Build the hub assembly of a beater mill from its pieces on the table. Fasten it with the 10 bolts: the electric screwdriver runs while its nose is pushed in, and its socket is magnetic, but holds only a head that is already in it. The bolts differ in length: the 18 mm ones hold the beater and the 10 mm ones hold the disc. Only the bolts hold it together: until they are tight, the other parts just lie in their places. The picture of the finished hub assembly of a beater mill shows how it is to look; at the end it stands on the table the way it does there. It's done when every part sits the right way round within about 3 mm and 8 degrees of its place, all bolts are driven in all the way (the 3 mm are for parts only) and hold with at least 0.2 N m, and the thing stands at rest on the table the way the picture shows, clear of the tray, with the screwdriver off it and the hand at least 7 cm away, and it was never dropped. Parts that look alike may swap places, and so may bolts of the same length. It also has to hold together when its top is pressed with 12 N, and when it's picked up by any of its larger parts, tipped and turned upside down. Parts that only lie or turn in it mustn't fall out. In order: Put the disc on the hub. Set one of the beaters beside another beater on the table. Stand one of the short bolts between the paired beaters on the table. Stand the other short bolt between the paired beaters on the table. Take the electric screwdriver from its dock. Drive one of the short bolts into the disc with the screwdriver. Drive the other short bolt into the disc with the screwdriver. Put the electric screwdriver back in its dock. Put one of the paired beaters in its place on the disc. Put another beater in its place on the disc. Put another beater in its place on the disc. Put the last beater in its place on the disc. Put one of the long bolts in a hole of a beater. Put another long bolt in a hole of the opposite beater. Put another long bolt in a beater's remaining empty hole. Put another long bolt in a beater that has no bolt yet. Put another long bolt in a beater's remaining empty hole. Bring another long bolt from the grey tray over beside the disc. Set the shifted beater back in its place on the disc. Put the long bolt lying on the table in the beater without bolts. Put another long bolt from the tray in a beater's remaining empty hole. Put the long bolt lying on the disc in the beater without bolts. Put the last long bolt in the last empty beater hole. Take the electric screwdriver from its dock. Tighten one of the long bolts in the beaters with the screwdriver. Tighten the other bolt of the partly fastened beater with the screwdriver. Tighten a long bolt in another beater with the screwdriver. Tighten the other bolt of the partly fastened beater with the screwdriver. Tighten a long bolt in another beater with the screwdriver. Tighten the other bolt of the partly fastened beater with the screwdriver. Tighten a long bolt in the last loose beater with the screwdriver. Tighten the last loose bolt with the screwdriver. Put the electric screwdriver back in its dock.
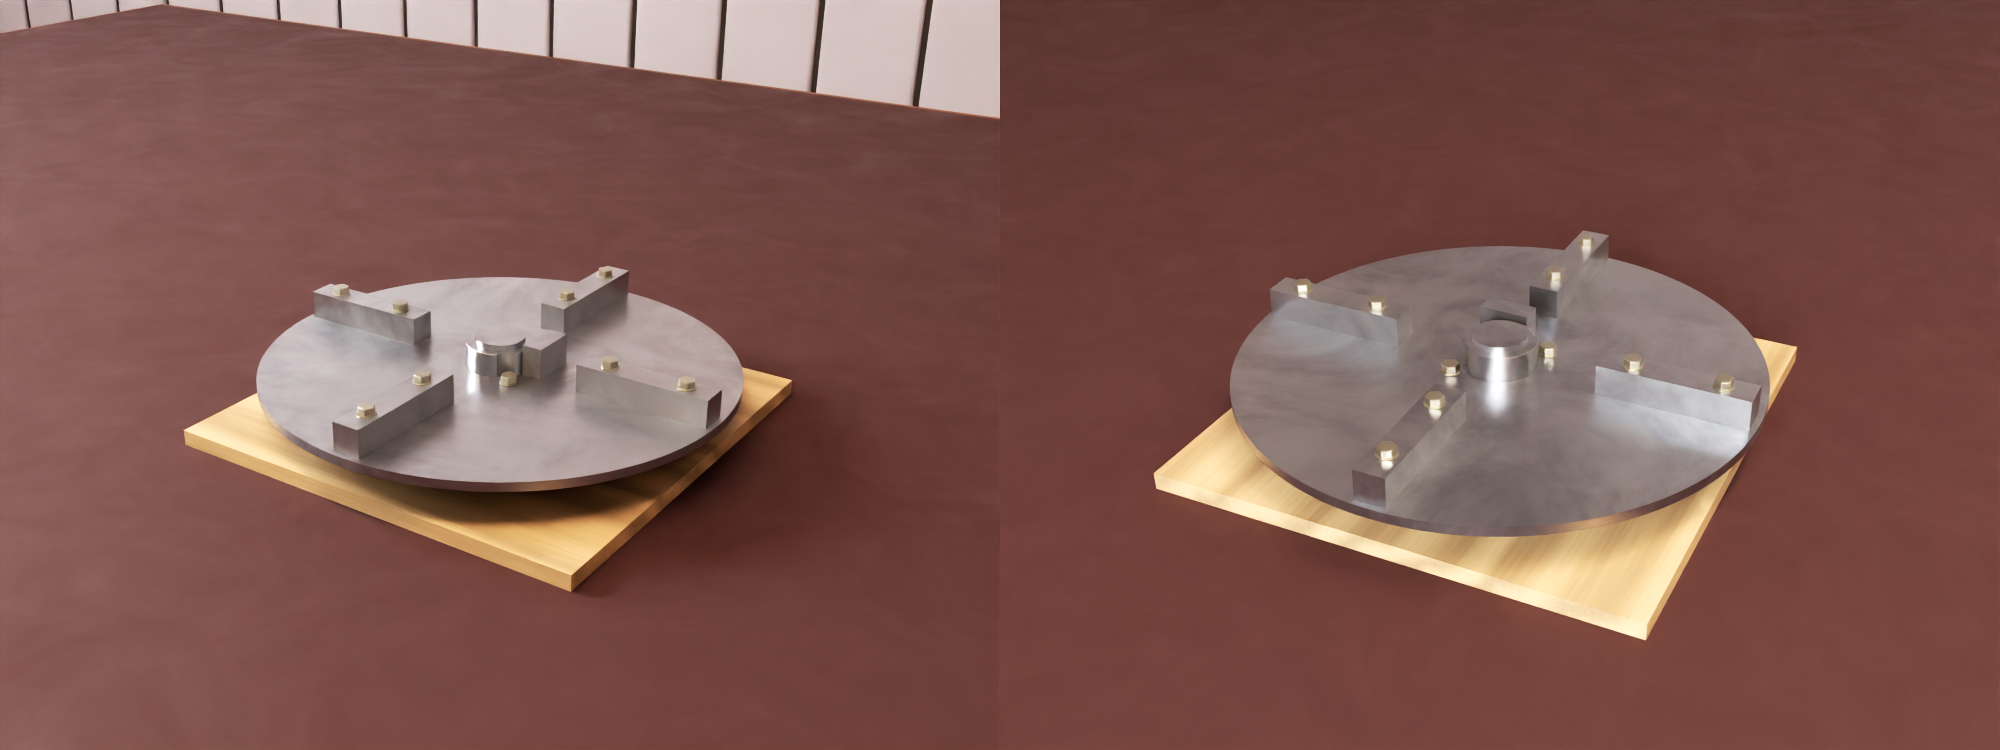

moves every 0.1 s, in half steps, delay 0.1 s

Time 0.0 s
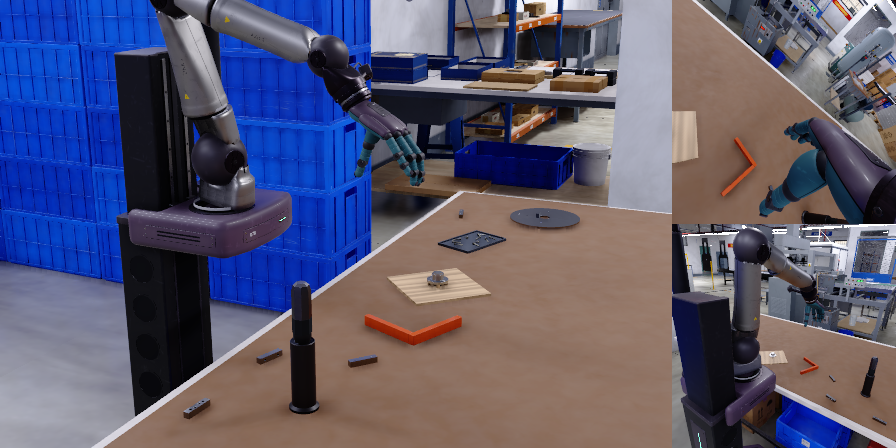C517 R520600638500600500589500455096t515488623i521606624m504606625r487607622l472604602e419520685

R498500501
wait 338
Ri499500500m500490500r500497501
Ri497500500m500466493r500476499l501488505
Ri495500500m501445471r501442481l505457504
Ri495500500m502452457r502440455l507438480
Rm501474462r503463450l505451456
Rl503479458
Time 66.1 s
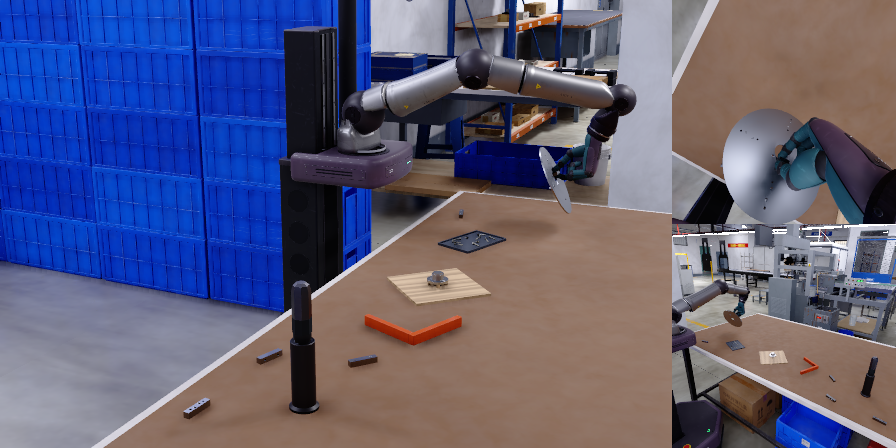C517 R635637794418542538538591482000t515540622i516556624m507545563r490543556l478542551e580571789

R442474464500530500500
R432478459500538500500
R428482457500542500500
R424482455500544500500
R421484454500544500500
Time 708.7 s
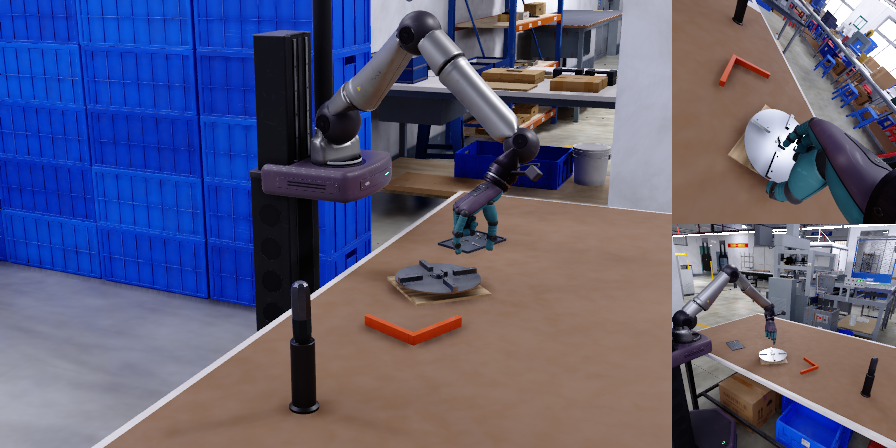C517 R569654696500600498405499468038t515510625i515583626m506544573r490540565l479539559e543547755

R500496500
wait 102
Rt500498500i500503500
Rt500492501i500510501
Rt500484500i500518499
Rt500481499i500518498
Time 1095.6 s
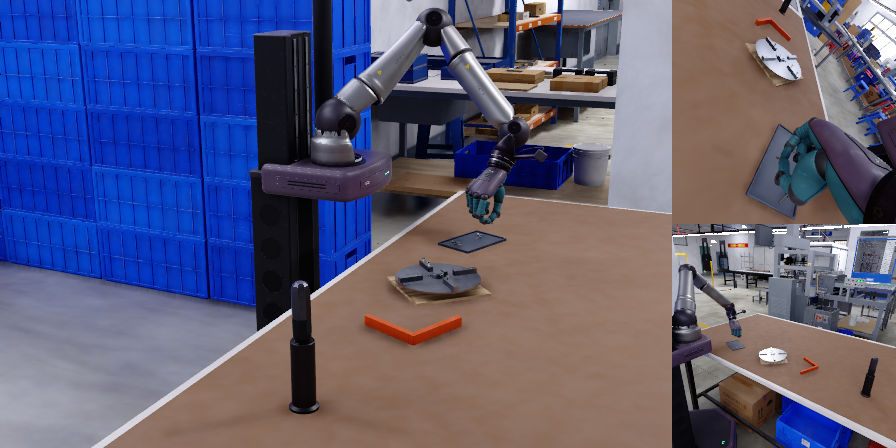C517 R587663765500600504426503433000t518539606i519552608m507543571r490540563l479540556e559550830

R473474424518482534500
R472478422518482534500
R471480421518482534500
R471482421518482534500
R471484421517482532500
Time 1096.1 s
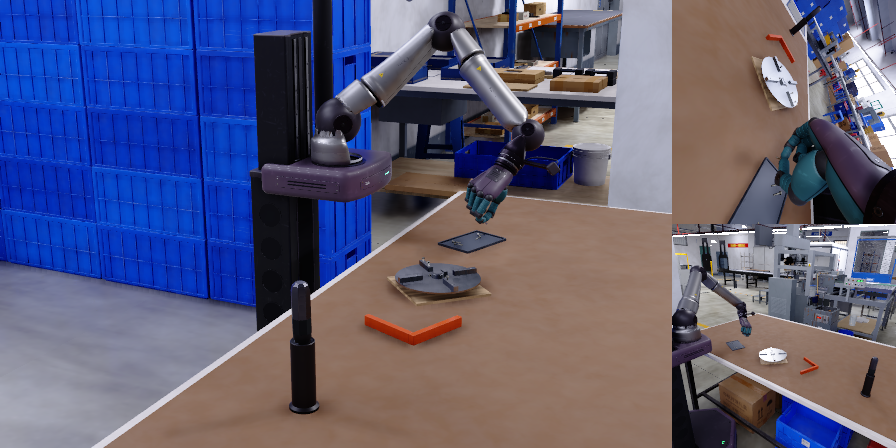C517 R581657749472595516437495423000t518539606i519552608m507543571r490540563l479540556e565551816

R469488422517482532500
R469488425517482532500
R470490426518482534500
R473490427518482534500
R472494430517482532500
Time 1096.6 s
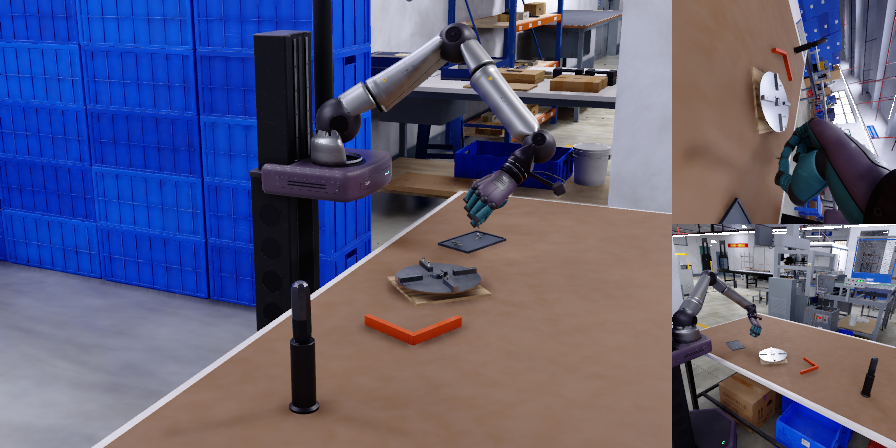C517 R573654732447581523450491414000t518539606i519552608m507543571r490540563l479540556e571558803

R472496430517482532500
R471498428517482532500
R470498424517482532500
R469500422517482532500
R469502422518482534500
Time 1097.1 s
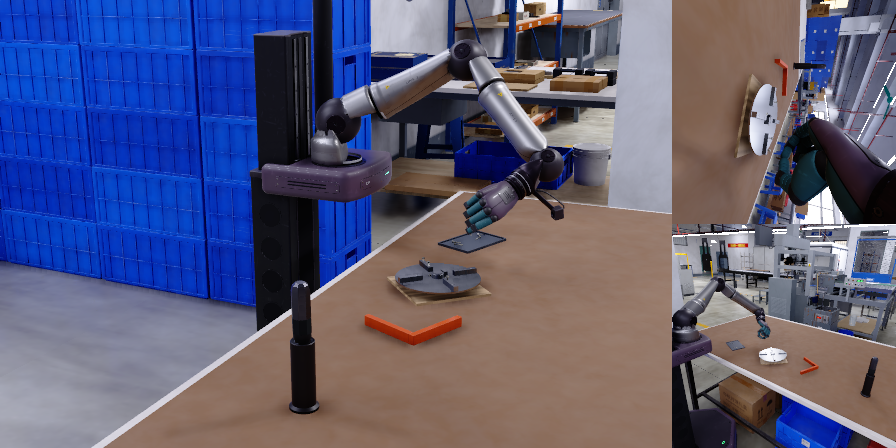C517 R567652716425562524464493407000t518539606i519552608m507543571r490540563l479540556e575567792

R469506425518482534500
R470510431517482532500
R473520441513484527500
R478528452511488519500
R483534468506492513500
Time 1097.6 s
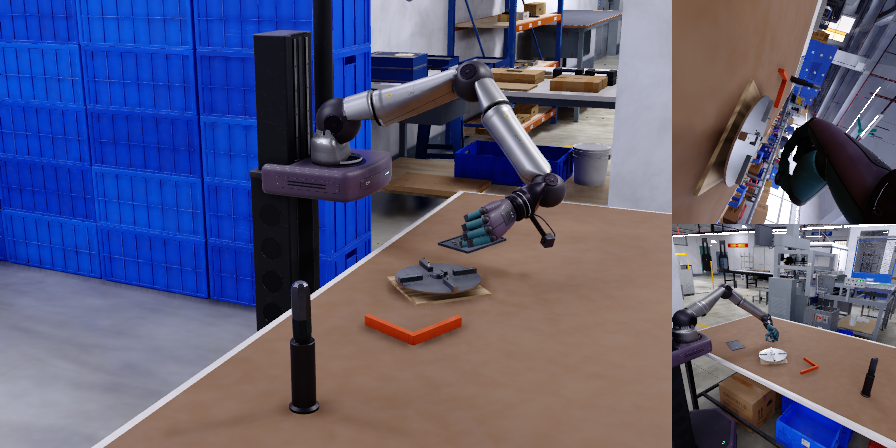C517 R560654700410539520478498403000t518539606i519552608m507543571r490540563l479540556e578578781

R489534483
R494532494
R497528499
R499522498
R500514500
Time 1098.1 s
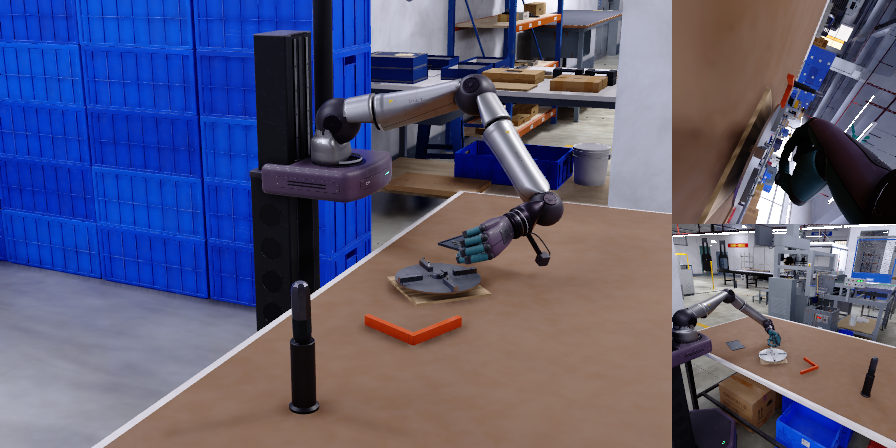C517 R558661697408534518480499402000t518539606i519552608m507543571r490540563l479540556e579586777

hold
hold
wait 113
R497500499
R497504499
R496508501
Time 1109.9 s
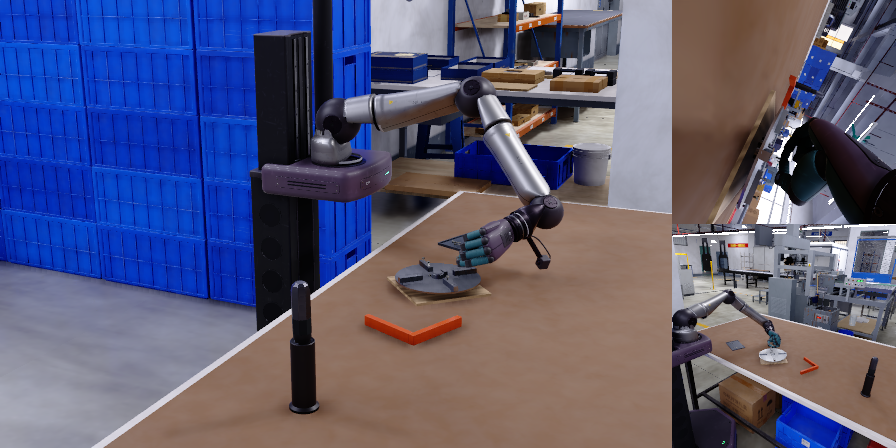C517 R559663697408535518480499402000t518539606i519552608m507543571r490540563l479540556e579587777

R497510499
hold
R499504498
hold
hold
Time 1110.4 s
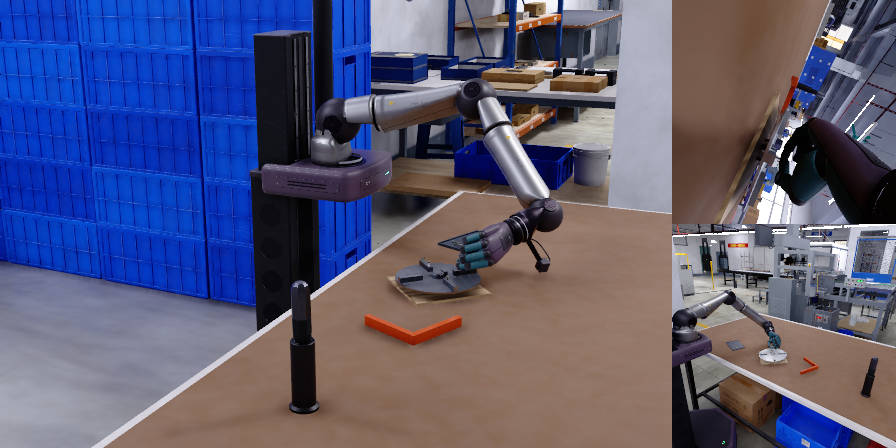C517 R559664697408535518480499402000t518539606i519552608m507543571r490540563l479540556e579588776

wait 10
R498502501
R501506504
R502508503
R501508502
R499504498t500501500
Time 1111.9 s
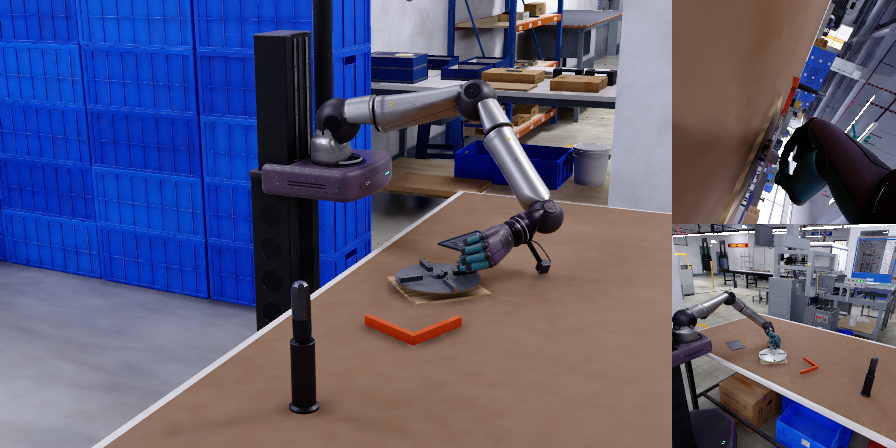C517 R559665697408535518480499402000t518540606i519552608m507543571r490540563l479540556e579589776

hold
hold
hold
Ri500498499
hold
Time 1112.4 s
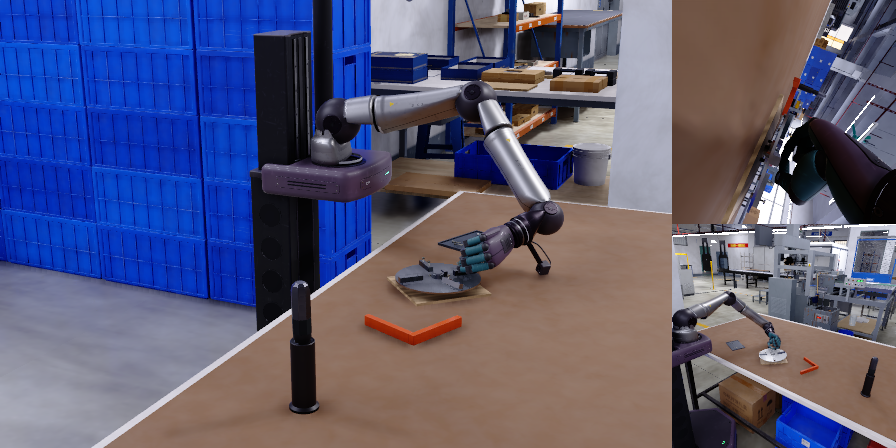C517 R559666697408535518480499402000t518540606i519552608m507543571r490540563l479540556e579590776

hold
hold
hold
hold
hold
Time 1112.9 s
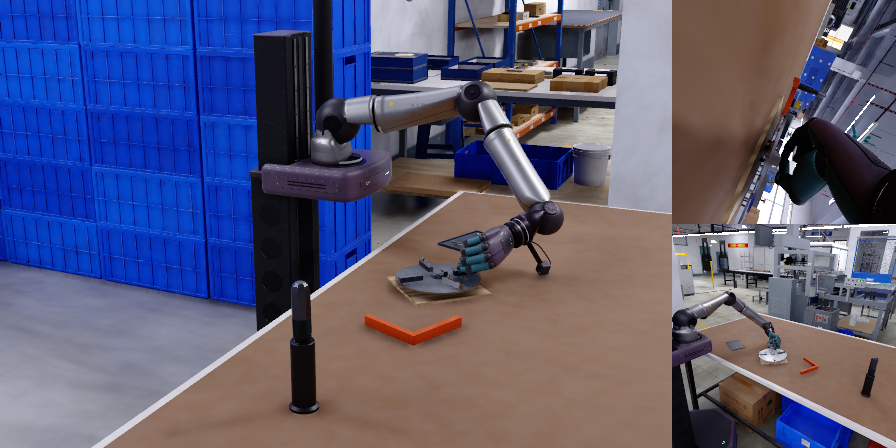C517 R559666697408535518480499402000t518540606i519552608m506543571r490540563l479540556e579590776

hold
hold
hold
hold
hold
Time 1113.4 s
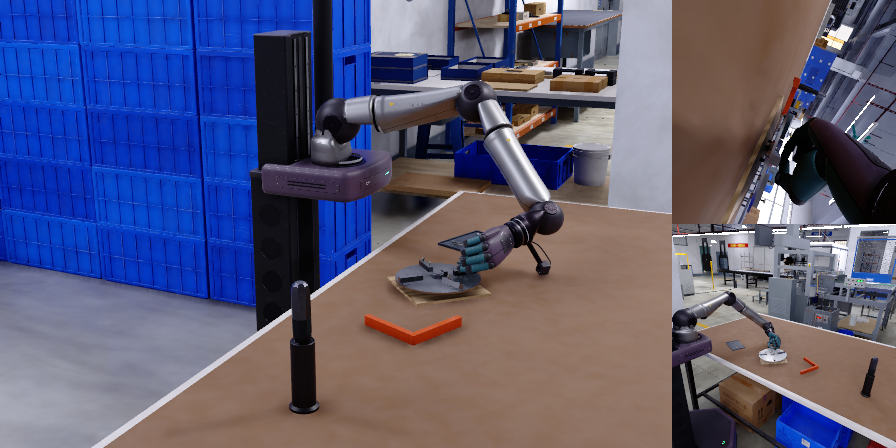C517 R559666697408535518480499402000t518540606i519552608m506543571r490540563l479540556e579590776

hold
hold
hold
hold
hold
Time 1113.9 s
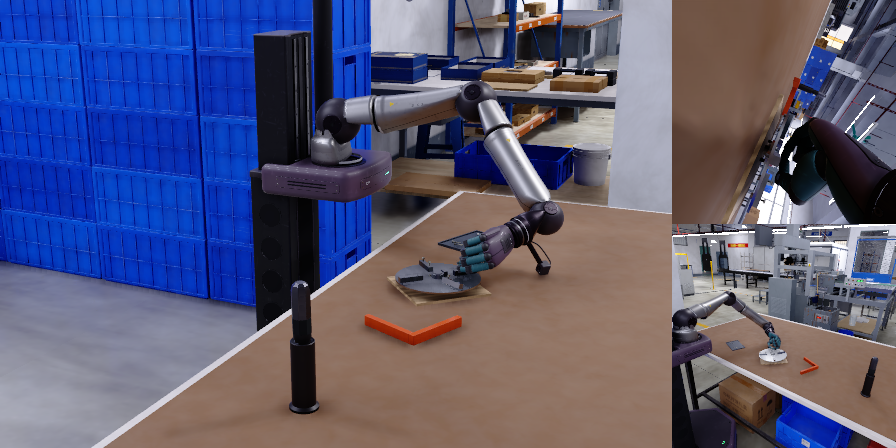C517 R559666697408535518480499402000t518540606i519552608m506543571r490540563l479540556e579590776

hold
hold
hold
hold
hold
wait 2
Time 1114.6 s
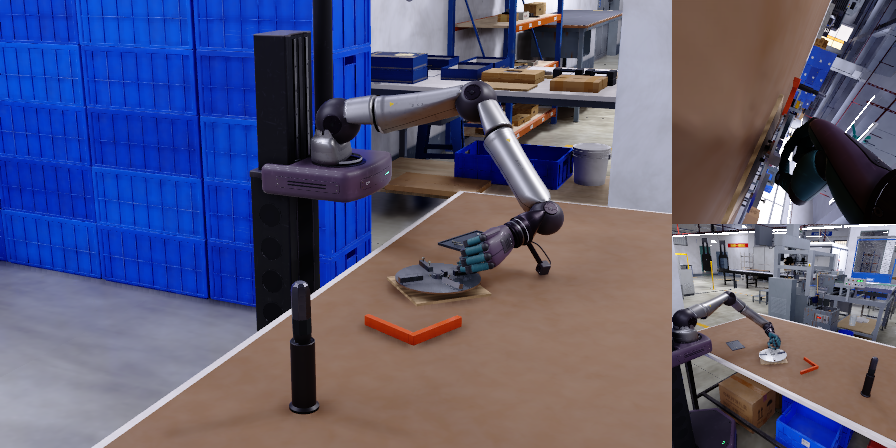C517 R559666697408535518480499402000t518540606i519552608m506543571r490540563l479540556e579590776

hold
hold
hold
hold
hold
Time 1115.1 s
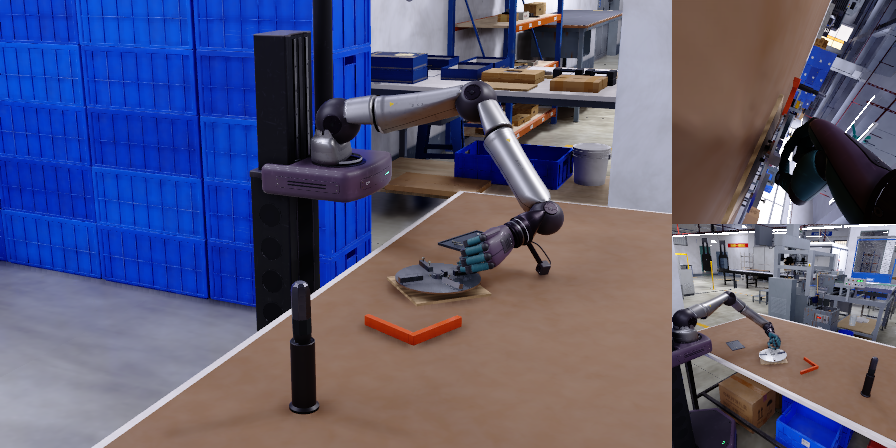C517 R559666697408535518480499402000t518540606i519552608m506543571r490540563l479540556e579590776

hold
hold
hold
hold
Ri500499500
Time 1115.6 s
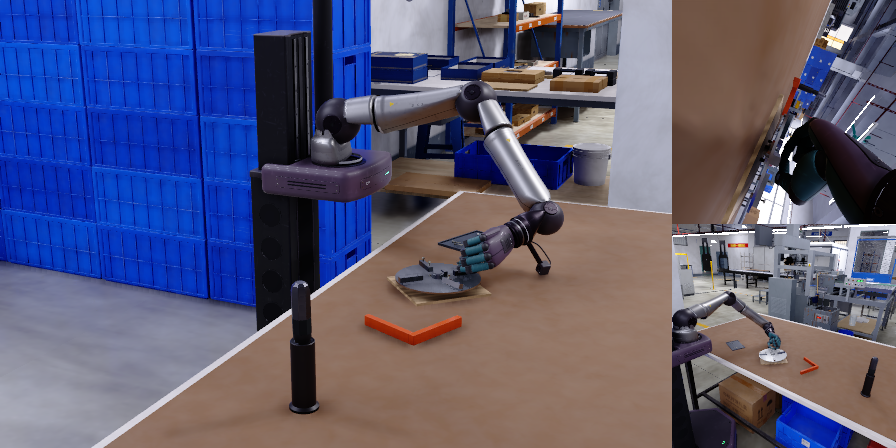C517 R559666697408535518480499402000t518540606i519552608m506543571r490540563l479540556e579590776

Rt500499500i500501500
Rt500497500i500503500
Rt500495500i499505500
Rt500495500i499508500m500500501r500500502l500500501
Rm500500502l500499502
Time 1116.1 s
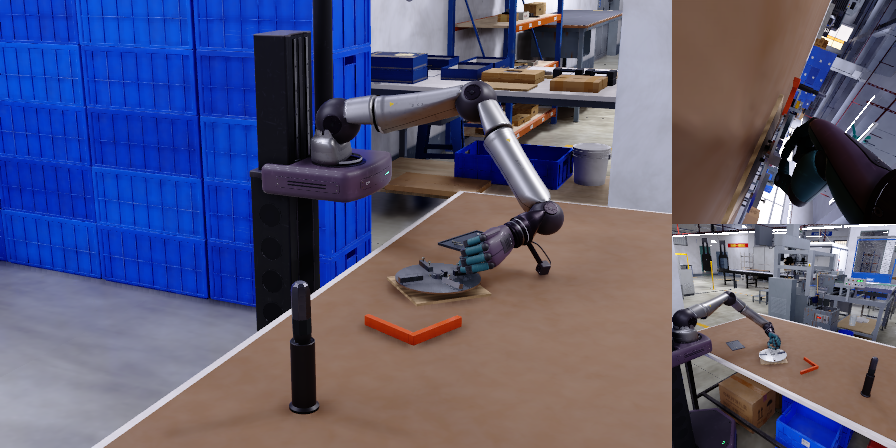C517 R559666697408535518480499402000t517537606i519554608m506543571r490540563l479540556e579590776

Rm500500503r500500503l500499503
hold
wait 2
R502496499
R508492497501500497500
R514484496499500491500
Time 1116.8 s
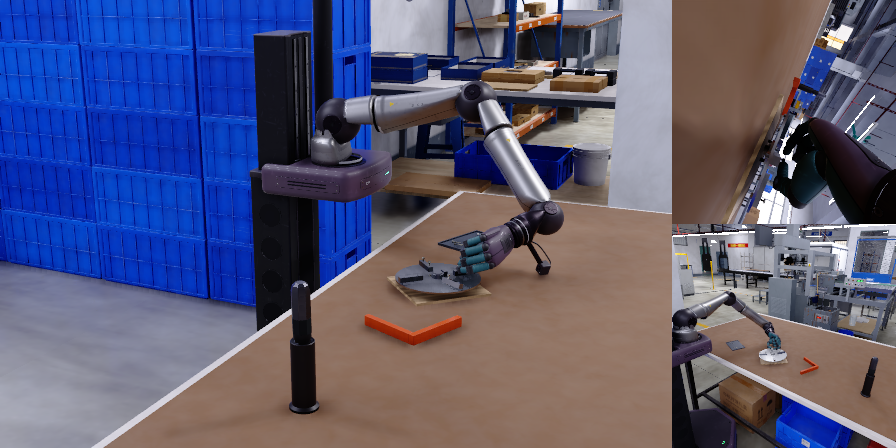C517 R559666697408535518480499402003t517534606i518561608m506543574r490540566l479539559e579590776

R521476496496500483500e491466497
R522466497495500474500
R519460497493500468500
R512462499493500468500
R506470498495500474500
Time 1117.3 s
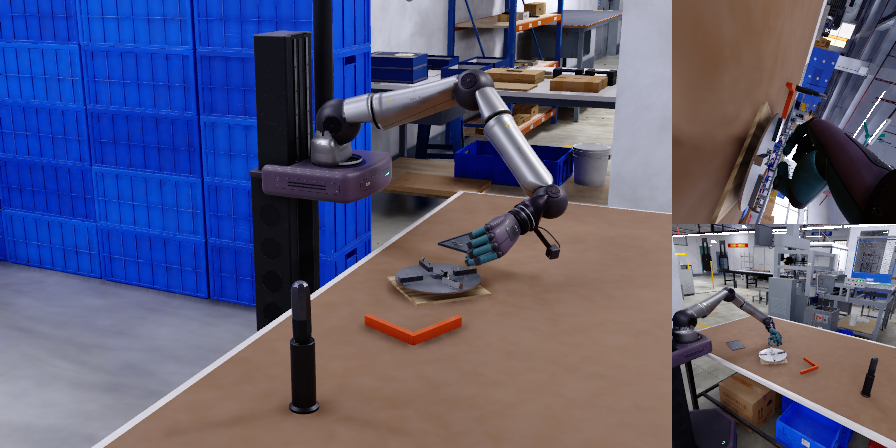C517 R564661696414547517480499402003t517534606i518561608m506543574r490540566l479539559e577581776

R503482498496500483500
R502492499
hold
hold
hold
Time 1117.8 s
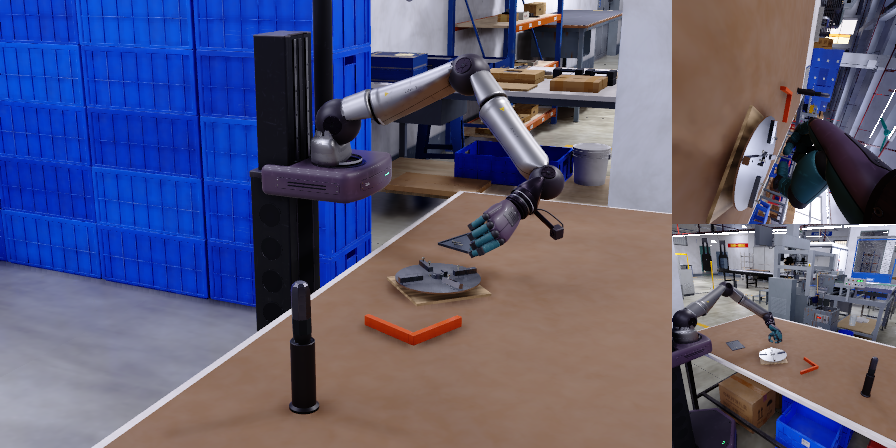C517 R565657696420558516480499402003t517534606i518561608m506543574r490540566l479539559e575574778

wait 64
R498498501
R499494506503500501500
R499488510508498502500
R501484519517494503500
R501484523524490508500
R502488528531486510500
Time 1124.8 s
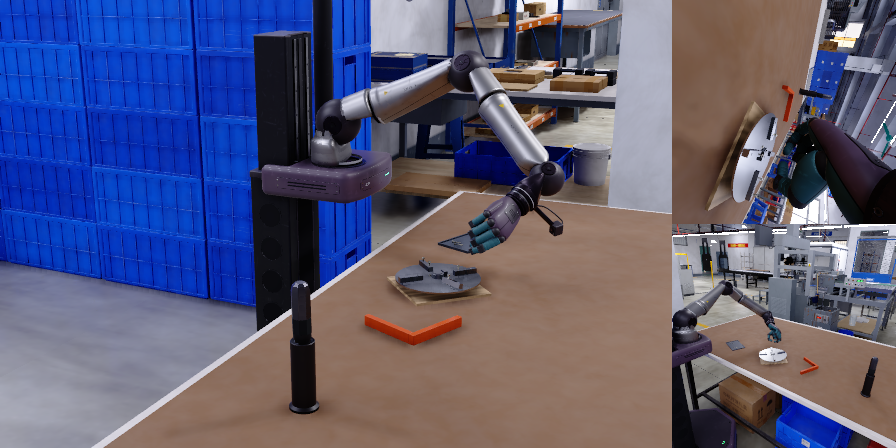C517 R565655698419556517482505402003t517534606i518561608m506543574r490540566l479539559e574572778

R502492528536484510500
R502494528538484510500
R502498528540484509500i500499500
R502500528540484509500
R505500528540482509500
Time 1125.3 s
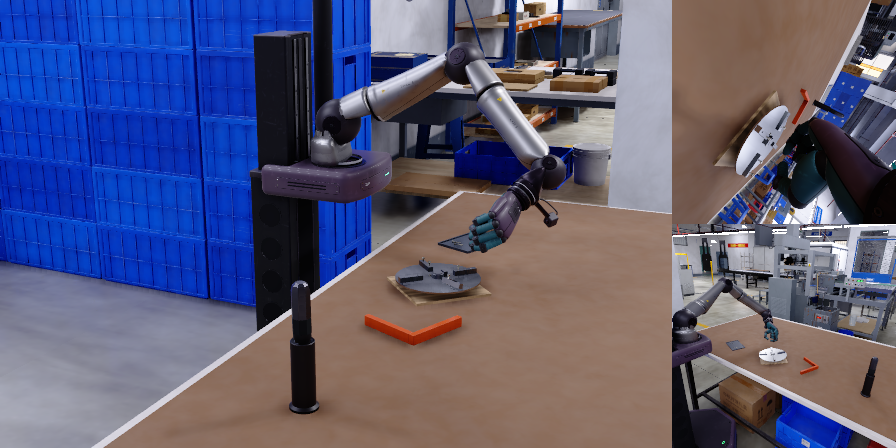C517 R566654704412543521493531405003t517534606i518560608m506543574r490540566l479539559e572567777

R503500529539480508500
R503500529539480508500
R503500529537480509500t500501500
R503502529537480509500
R503504529536480507500
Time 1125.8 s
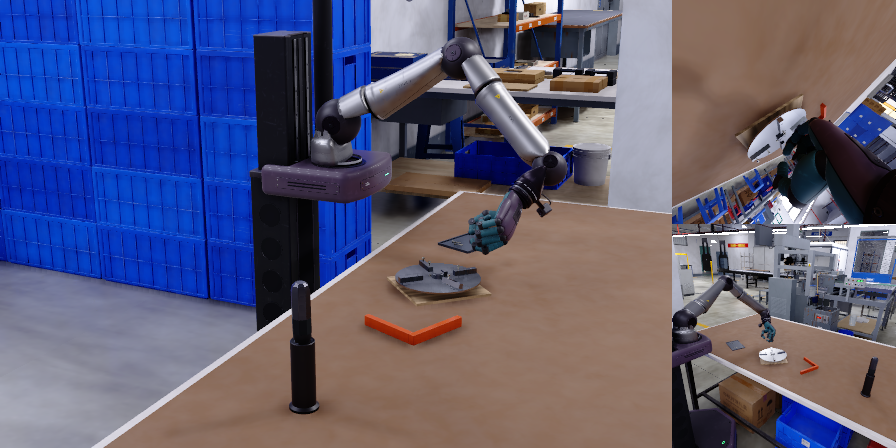C517 R567654710407531518503557418002t517534606i518560608m506543574r490540566l479539559e569564775

R504504531538480506500t500499500
R504502531538480506500t500502499i500497499r500500499
R506502530538478506500t501505498i501495498m500500497r500500497l501501498
R503502529538478506500t501507497i501493497
R503504529538478506500t500498501i500501501m500500501r500500501l500500501
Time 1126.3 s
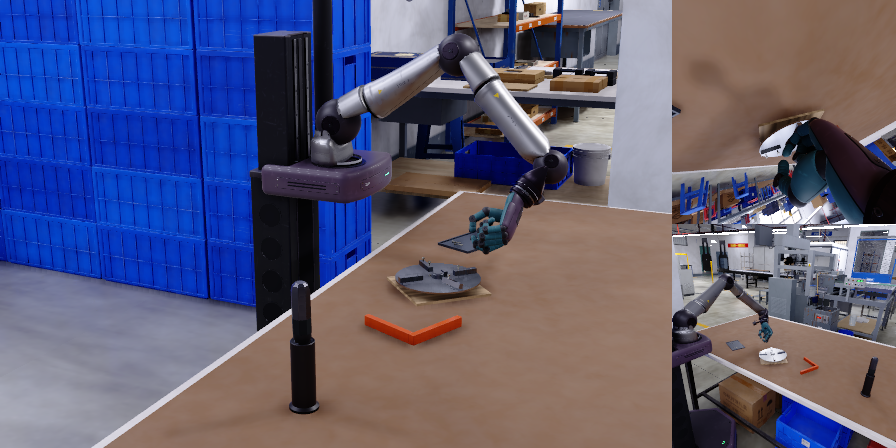C517 R568654717403521510511579439000t518537605i519556607m507543572r490540564l479539558e567561773

R500502529537478504500t499497502i499504502
R502502528537476504500
R502502528537476504500r500500501
R503502527537476504500
R505502528536476503500
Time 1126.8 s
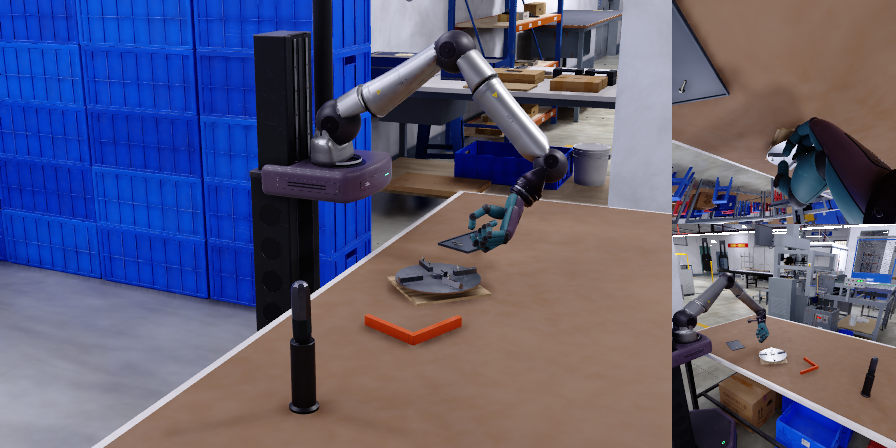C517 R569655723401516497516593467000t517536606i518559608m507543574r490540566l479539560e565559771

R505502528537476502500
R503502529537474502500
R502502528537474502500
R505502528534474501500
R505502526534476501500t500501500i500499500
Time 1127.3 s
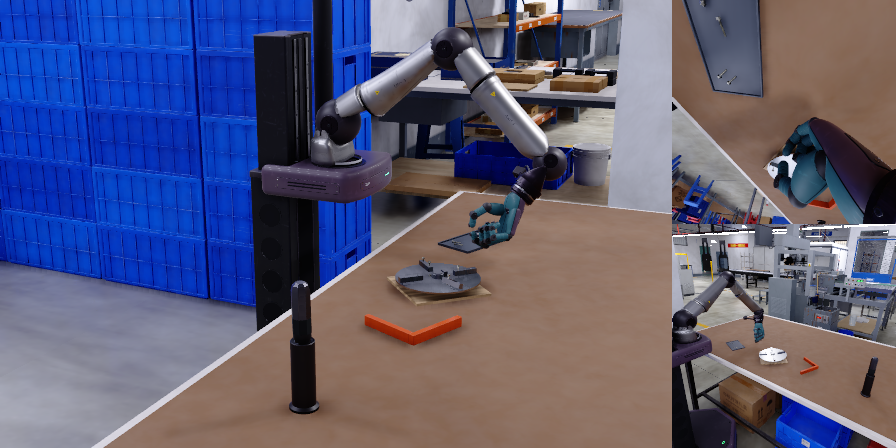C517 R570656729403517482518598498001t517535606i518559608m507543574r490540566l479539560e563558770

R505504526534474501500
R503504527536474500500
R505502528536472500500
R505502528535474498500t500499500i500499500
R505502528533474499500t500499500i500500499
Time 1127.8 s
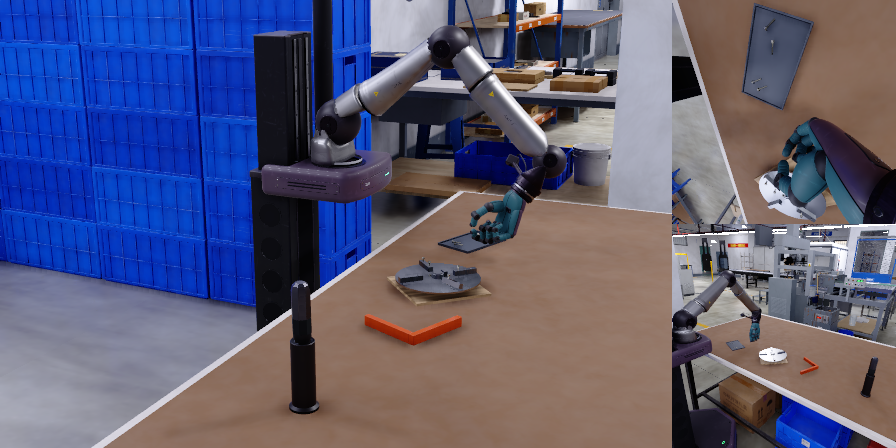C517 R572657734408523468515595528000t517536606i518558608m507543574r490540566l479539560e561556767

R505504528533474499500t501500500i500500499
R505504528535472498500t500501500i500501500
R506506527534472497500i500500501
R506504527534472497500
R506504527534472497500t500499500
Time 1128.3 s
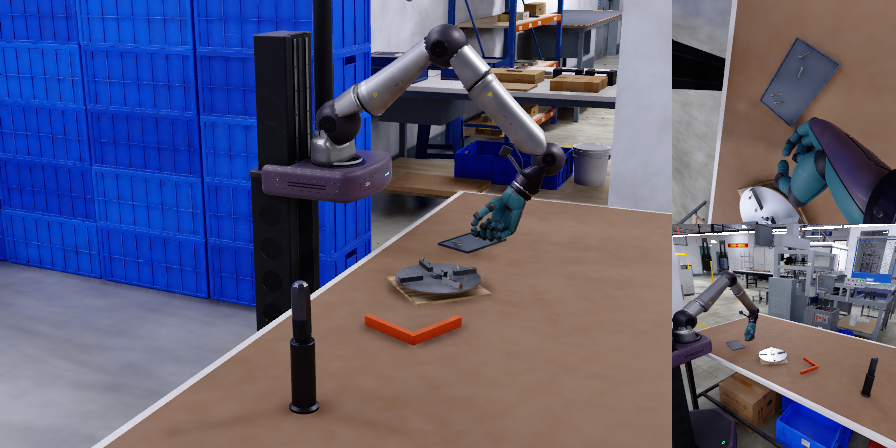C517 R574658740417535457507584554000t517536606i518558608m507543574r490540566l479539560e559555765

R505502528534472497500t500500501
R505502528533470495500t500500501
R505502528533470495500t500501500
R505502528533470495500
R505502528533472495500
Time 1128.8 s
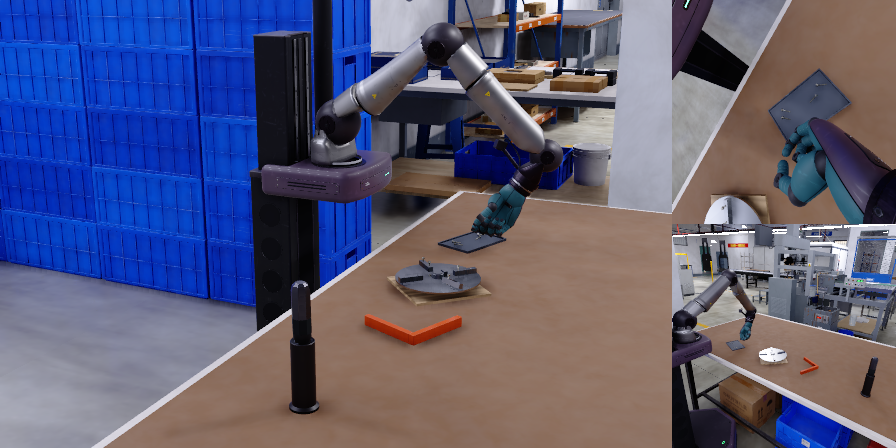C517 R576660746429549449494568574000t517536607i518558608m507543574r490540566l479539560e557554763

R505502526532472493500
R505502526532472493500
R506502527532470493500
R506504527532470493500
R506504527532470493500
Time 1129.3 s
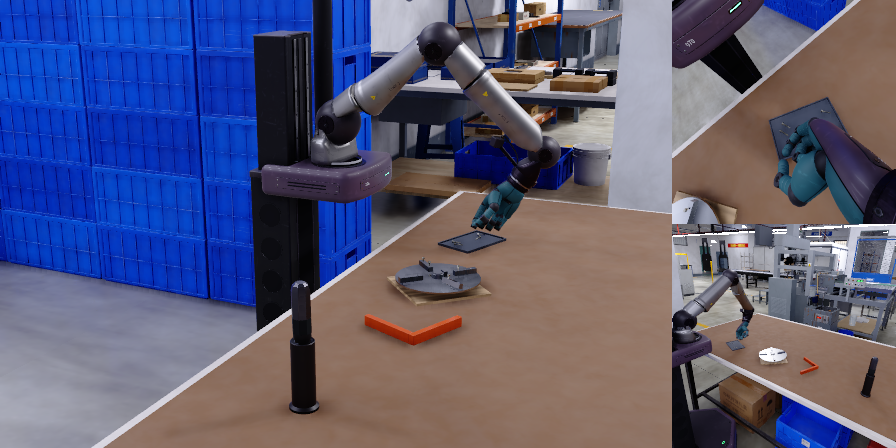C517 R578661752443565449479548585000t517537607i518558608m507543574r490540566l479539560e555554761

R506506527533470492500
R506506527532470490500
R507506529532470490500
R508506530532470490500
R507506532530470492500
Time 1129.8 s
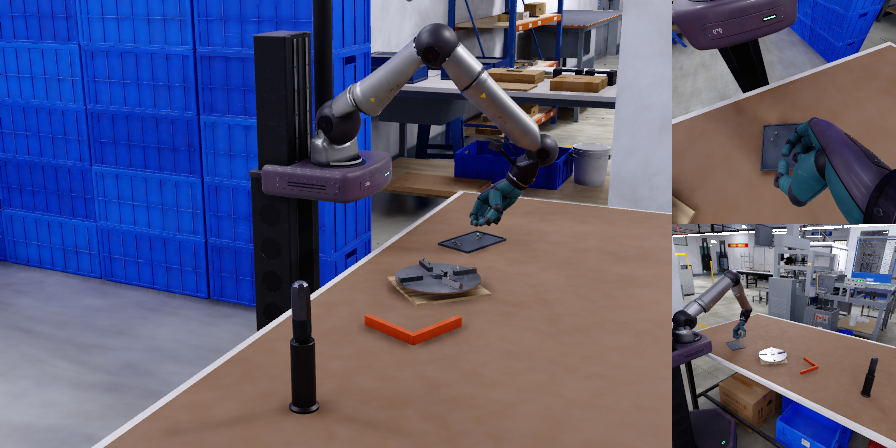C517 R581663759460580455460529587000t517537607i518558608m507543574r490540566l479539560e553554757

R506508530529470490500
R505508528529470490500
R506508527531470489500
R506508527531470489500
R506510530530470487500
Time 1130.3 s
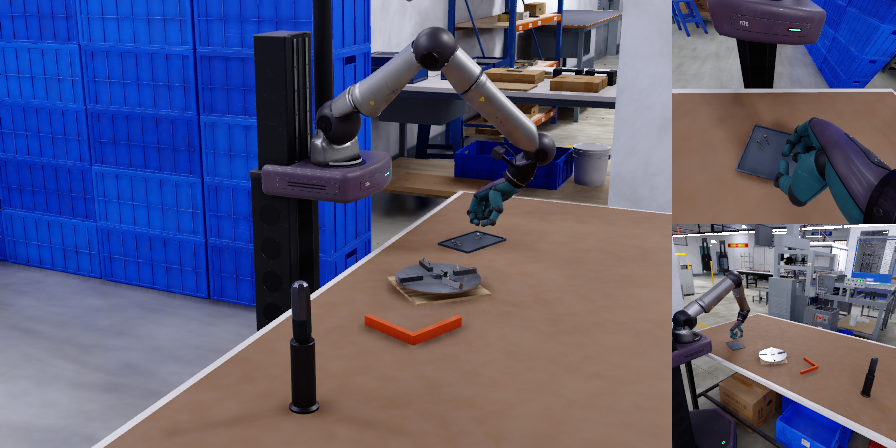C517 R583665766475591468442513580000t517537607i518558608m507543574r490540566l479539560e552556754

R506512530530470487500
R506512527530470487500
R507514524527472489500
R507514524524476489500
R504518524519482492500
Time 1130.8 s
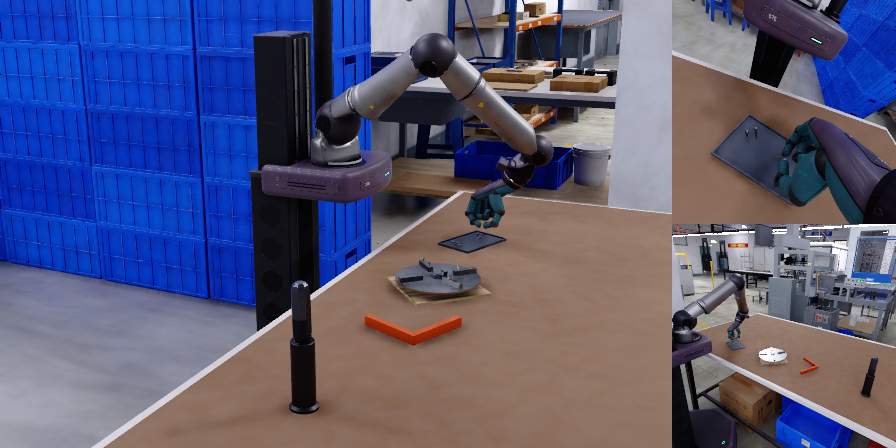C517 R586669772489598485426502567000t517537607i518558608m507543574r490540566l479539560e551559750

R502520518513488494500
R501518512
R500512507
R498506504
hold
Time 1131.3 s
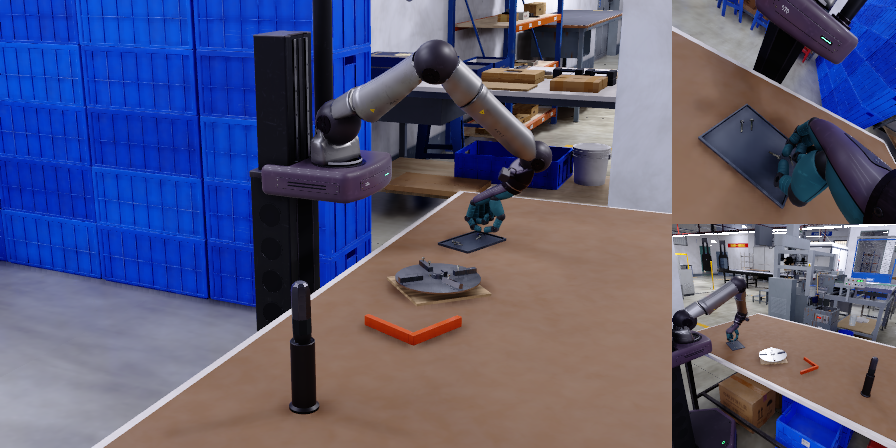C517 R587673776494599492421500561000t517537607i518558608m507543574r490540566l479539560e552563748

hold
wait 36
R494502499
R490506499
R486512500
R484514501
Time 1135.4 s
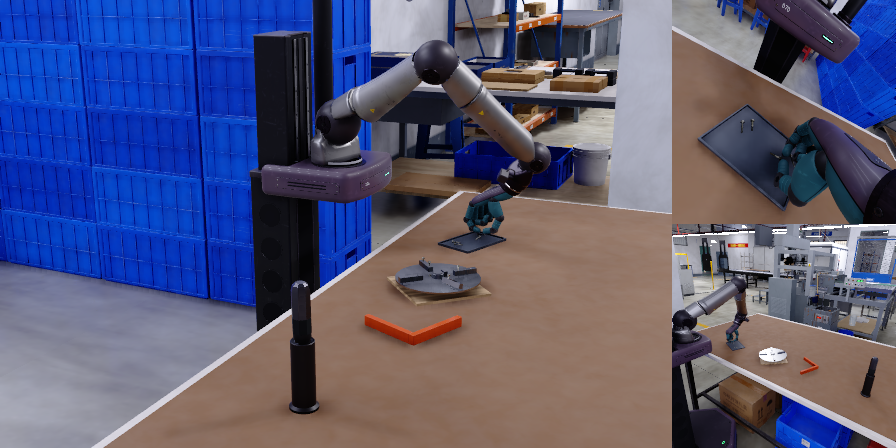C517 R586674776494599492421500561000t517537607i518558608m507543574r490540566l479539560e552563748

R487512502
R491512501
R496508501
R497506499
hold
